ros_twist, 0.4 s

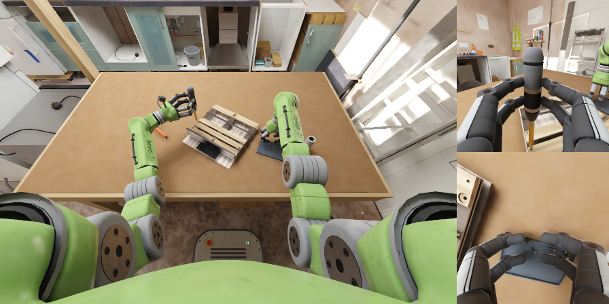R 602 -227 784, 2 0 -100, -4 -100 0, 22, tips 18 -18 130, 18 19 131, -18 20 131, -18 -19 131. L 706 176 953, 64 -77 1, -77 -64 0, 22, tips 18 19 145, 18 -19 146, -18 -19 146, -18 19 146. Base. Head 0 58. Camera 104 1 1459, 53 0 -85, 0 -100 0

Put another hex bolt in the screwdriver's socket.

right_twist: {linear: {x: -0.002, y: 0.001, z: -0.005}, angular: {x: 0.00, y: 0.00, z: 0.00}}
right_gripper: {position: 0.012}
right_thumb: {thumb_x: 0.000, thumb_y: 0.004, thumb_z: 0.000}
right_index: {index_x: 0.000, index_y: -0.004, index_z: 0.000}
right_middle: {middle_x: 0.000, middle_y: -0.005, middle_z: 0.000}
right_ring: {ring_x: 0.000, ring_y: 0.010, ring_z: 0.000}
left_twist: {linear: {x: 0.000, y: 0.000, z: 0.000}, angular: {x: 0.00, y: 0.00, z: 0.00}}
left_gripper: {position: 0.007}
left_thumb: {thumb_x: 0.000, thumb_y: 0.000, thumb_z: 0.000}
left_index: {index_x: 0.000, index_y: 0.000, index_z: 0.000}
left_middle: {middle_x: 0.000, middle_y: 0.000, middle_z: 0.000}
left_ring: {ring_x: 0.000, ring_y: 0.000, ring_z: 0.000}
cmd_vel: {linear: {x: 0.000, y: 0.000}, angular: {z: 0.000}}
head: {pan: 0.00, tilt: 0.00}
